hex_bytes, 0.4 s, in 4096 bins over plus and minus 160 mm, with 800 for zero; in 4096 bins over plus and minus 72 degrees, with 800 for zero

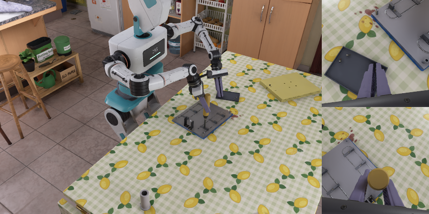R 235 994 1284, 42 91 -3, -8 0 -100, 31. L 368 1132 1600, 16 87 -47, -95 0 -31, 6. Base. Camera 1153, -1 61 79, 100 2 0

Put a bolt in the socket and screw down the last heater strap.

800800800800800800FF28127F67EA800800800FF7800800800
